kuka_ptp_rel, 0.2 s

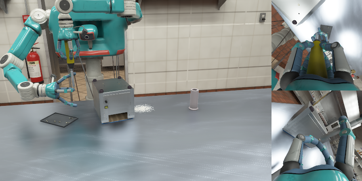R joints 31 34 -45 75 142 -55 -25, 449 -70 895, 1 100 -4, 98 0 20, 0, tips 0 -4 111, 75 0 122, 0 5 111, -75 0 122. L joints 99 11 -74 66 -83 91 93, 449 -71 1053, -1 0 -100, 95 31 -1, 25, tips 0 19 122, 19 0 123, 0 -20 122, -19 0 123. Torso joints 488. Base. Camera 1456 86 1229, -93 13 -33, 14 99 -2

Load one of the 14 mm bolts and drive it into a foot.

L: PTP_REL {A1 -0.55, A2 -0.13, A3 -0.39, A4 0.42, A5 -0.38, A6 -0.56, A7 0.33}
L: GRIP(10.3)
